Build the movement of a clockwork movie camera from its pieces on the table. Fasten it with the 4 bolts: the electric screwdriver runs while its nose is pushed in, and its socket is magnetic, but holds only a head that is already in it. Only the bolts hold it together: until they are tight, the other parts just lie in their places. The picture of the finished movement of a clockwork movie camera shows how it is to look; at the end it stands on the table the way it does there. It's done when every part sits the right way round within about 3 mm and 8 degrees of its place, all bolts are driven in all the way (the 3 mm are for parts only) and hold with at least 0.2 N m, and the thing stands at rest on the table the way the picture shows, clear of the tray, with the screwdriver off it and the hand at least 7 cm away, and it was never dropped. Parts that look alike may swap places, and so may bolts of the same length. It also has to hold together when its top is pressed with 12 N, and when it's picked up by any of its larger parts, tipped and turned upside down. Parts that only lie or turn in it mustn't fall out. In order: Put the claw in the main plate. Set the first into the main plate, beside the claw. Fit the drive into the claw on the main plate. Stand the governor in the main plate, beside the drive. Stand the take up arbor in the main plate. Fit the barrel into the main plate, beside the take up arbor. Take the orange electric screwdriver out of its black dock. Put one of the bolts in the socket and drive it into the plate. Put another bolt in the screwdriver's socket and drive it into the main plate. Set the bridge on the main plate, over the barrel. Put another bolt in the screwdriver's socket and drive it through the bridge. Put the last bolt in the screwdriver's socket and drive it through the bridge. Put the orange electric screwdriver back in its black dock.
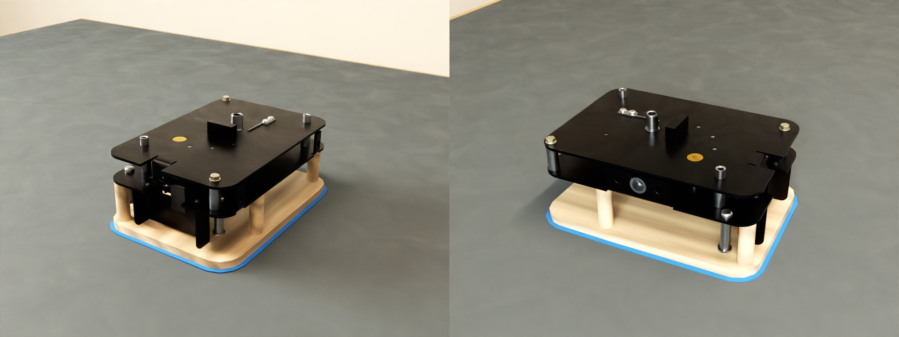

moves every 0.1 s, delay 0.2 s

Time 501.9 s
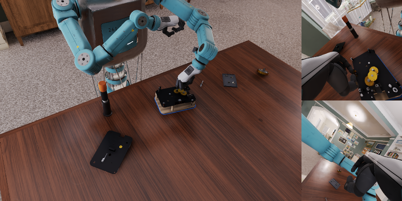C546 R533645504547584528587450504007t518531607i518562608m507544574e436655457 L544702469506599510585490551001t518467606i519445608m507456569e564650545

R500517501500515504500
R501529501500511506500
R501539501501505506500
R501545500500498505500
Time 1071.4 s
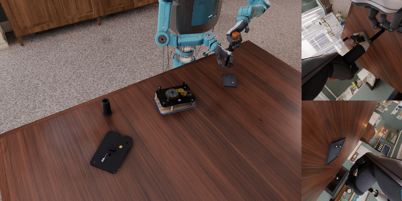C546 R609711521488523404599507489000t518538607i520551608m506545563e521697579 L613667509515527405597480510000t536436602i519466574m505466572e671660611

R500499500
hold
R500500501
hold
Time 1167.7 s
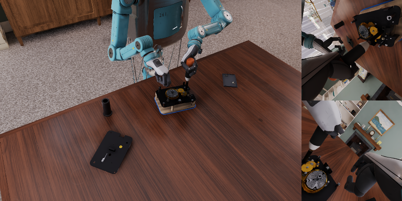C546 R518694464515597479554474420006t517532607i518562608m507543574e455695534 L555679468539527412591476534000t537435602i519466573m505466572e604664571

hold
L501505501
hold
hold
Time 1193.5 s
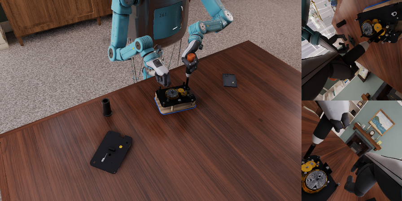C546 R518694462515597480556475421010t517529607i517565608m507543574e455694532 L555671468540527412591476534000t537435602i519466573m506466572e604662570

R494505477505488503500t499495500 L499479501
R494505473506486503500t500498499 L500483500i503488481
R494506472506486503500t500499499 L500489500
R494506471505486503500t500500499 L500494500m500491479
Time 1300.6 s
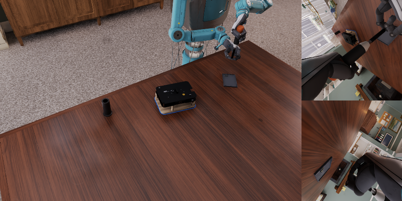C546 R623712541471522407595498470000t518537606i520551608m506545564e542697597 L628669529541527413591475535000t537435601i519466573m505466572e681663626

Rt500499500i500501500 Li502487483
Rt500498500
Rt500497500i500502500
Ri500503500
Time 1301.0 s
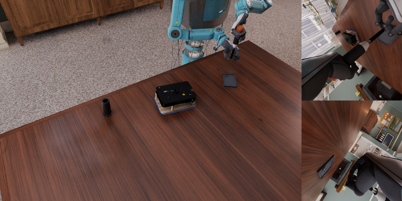C546 R622712541471521407595498470000t518537606i520552608m506545564e541698599 L628668529541527413591476535000t537435601i519466573m505466572e681664626

Rt500495501i499505500 Lt496494497
Rt500495501i499508500m500499505
Rt500498501m500498507
Ri499504500m500498508
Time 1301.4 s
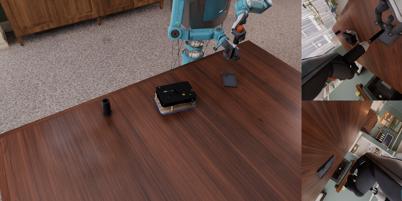C546 R622712541471521407595498470004t518532606i519557608m506545564e541698599 L628668529541527413591476535000t536435602i519466573m505466572e681664626

Rt500501500m500500506 Lm501491480
hold
hold
Rm500500501
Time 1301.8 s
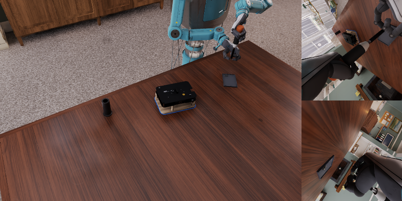C546 R622712541471521407595498470005t518532607i518561608m506543573e541698599 L628668529541527413591476535000t536435602i519466573m505466572e681664626

Rm500500501 Lt497494497
hold
hold
Li503488482
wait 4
Lt498494496
hold
R501500502 L502498500
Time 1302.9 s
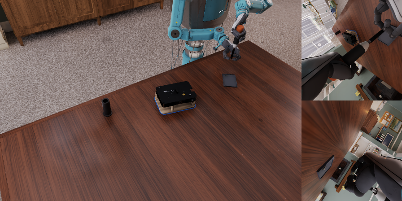C546 R622712541471521407595498470005t518532607i518561608m506543574e541698599 L628668529541527413591476535000t536435602i519466573m505466572e681664626

R503499508 L507496500501498501500
R504497514 L514492500501496501500
R505493518502501498500 L524487500501494500500
R503491516505502495500 L531484499500492500500
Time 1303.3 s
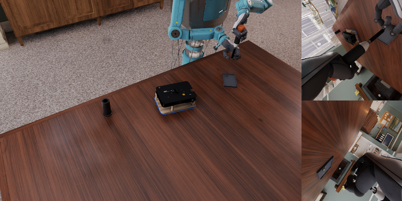C546 R623711544471521407595498470005t518532607i518561608m506543574e542698600 L631667529543528414590476537000t537435602i520466573m505466572e682663626

R498490505509503491500 L533483498500491500500
R493490493511504489500 L528484498501493500500
R490491487512505488500 L520488499501495500500
R489492486512505488500 L513492500500496500500
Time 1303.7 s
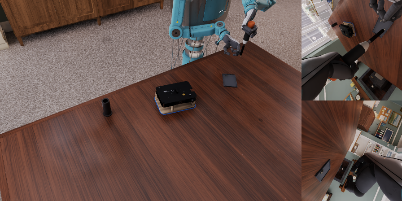C546 R622708547471535411593491465005t518532607i518561608m506543574e543698604 L645660529553527419585476547000t537435602i520466573m506466572e687659627

R489492487512504488500
R489491487512504488500 L501498500
R489491487512505488500e495498493
R489491487512505488500 L500499500501500501500
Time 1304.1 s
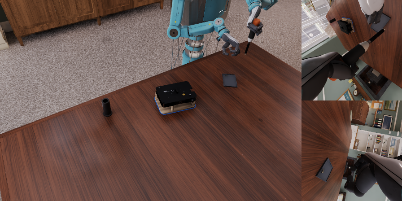C546 R618705541473556422588481457005t518532607i518561608m506543574e540698603 L648658529555527421583476550000t537435602i520466573m506466572e688659627

R489491486512505488500
R489492486512505488500
R489491485512504488500
R489491486512504488500
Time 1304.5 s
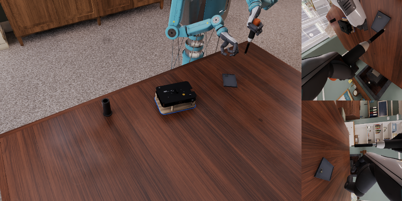C546 R613702536480574435581475446005t518532607i518561608m506543574e539697600 L648658529555528421583476550000t537435602i520466573m506466572e688658627

R489491486511505488500
R489491485511505488500
R489491485512504488500
R489492485512504488500
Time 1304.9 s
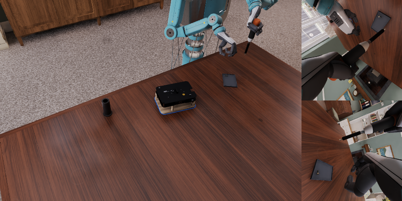C546 R609699530491587451572471436005t518532607i518561608m506543574e538697597 L648658529555528421583476550000t537435602i520466573m506466572e688658627

R488493486512505488500
R488493486512505488500
R489493487511504489500 Lt497494496
R490493488510504490500
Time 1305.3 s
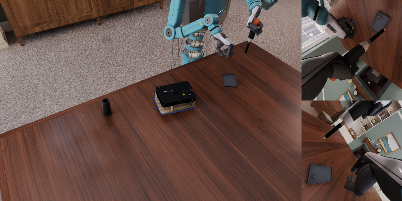C546 R604696525505595468562472427005t518532607i518561608m506543574e538696593 L648658529555528421583476550000t537435602i520466573m506466572e688658627

R492495491507503492500
R495497494505502495500
Lt497494497
R499499499
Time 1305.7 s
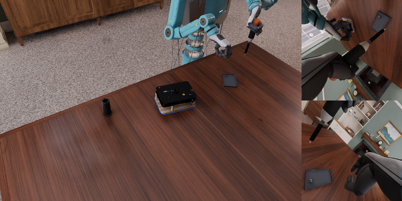C546 R602694521515597479555474421005t518532607i518561608m506543574e538695590 L648658529555528421583476550000t537434601i520466573m506466572e688658627

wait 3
Li502488482
hold
B500496500
B500489500
B500481500
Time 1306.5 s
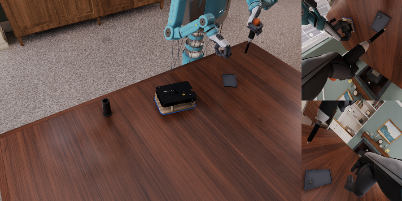C546 R601694521515597479555474421005t518532607i518561608m506543574e537695590 L648658529555528421583476550000t537435602i519466573m505466572e687658627

B500474500
L499500500t496494497 B500468500
B500462500
R499500500 B499456500
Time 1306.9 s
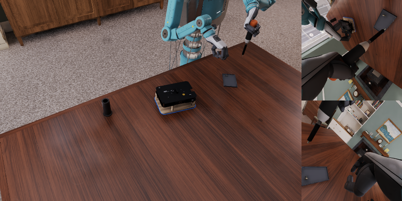C546 R594694515515597479555474421005t518532607i518561608m506543574e528695583 L641658523555528421583476550000t537435602i519466573m505466572e678658621

B499451500
B500446500
B500442499
B500439499
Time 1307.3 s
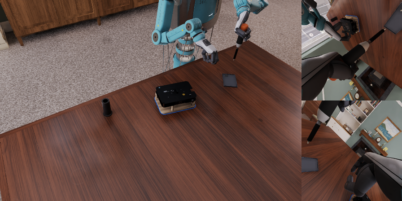C546 R576694504515597479555474421005t518532607i518561608m506543574e510695571 L624658512555528421583476550000t536435602i519466573m505466572e660658608

B500436500
B499433500
B499431500
Lt497494497 B500431500
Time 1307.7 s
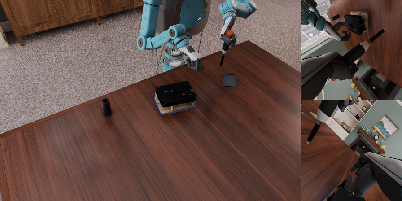C546 R553694488515597479555474421005t518532607i518561608m506543574e486695555 L600658495555528421583476550000t536435602i519466573m505466572e636658592

B500431500
Li503488482 B500432500
B499433500
Lt497494496 B499435499
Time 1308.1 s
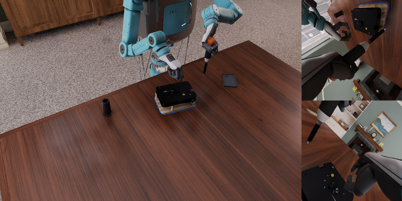C546 R527694470515597479555474421005t518532607i518561608m506543574e461695537 L574658477555528421583476550000t536435602i519466573m505466572e611658574

B500438499
B500441500
B500446500
B500451500
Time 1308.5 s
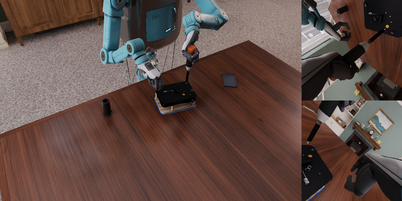C546 R503694453515597479555474420005t518532607i518561608m506543574e437695521 L550658461555528421583476550000t536435602i519466573m505466572e587658558

Lt498494496 B500456500
B499461500
B499468500
B500475500
